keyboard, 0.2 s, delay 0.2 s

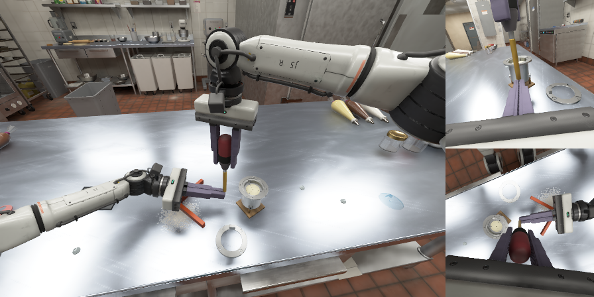R 6 301 341, 0 100 0, -94 0 34, 36. L -5 441 341, 98 20 0, 0 0 -100, 1. Base. Head 0 37. Camera 503, 0 61 79, 100 0 0

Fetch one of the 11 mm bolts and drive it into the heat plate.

R> x10 L> x1
